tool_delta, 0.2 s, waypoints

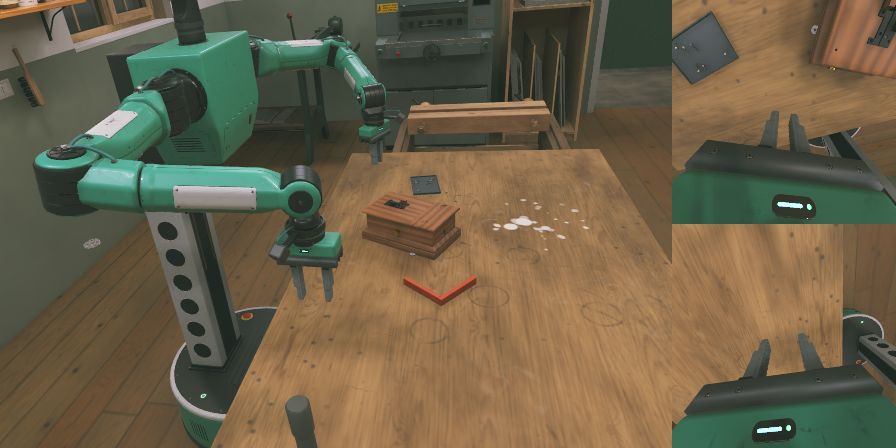R -95 563 778, 0 100 1, -97 0 25, 42. L 71 631 1577, 1 100 -1, -63 -1 -78, 16. Base. Camera 801, -5 48 88, 100 10 0

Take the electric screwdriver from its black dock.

R554491490500500499504 L457460495500500500500 B500500500
